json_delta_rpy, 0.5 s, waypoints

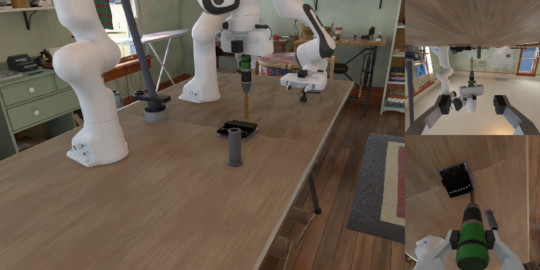R 456 -56 1037, 1 2 -100, 94 -35 0, 35. L 525 360 851, -15 -96 -22, 99 -15 0, 60. Camera 875 -1063 1251, -47 79 -39, 87 49 -6

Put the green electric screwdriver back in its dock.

{"right": {"position": {"x": 29.3, "y": -125.3, "z": 84.9}, "rotation": {"roll": -0.1, "pitch": 0.1, "yaw": -0.1}, "grip": 0.31}, "left": {"position": {"x": 0.0, "y": -0.3, "z": 0.1}}}
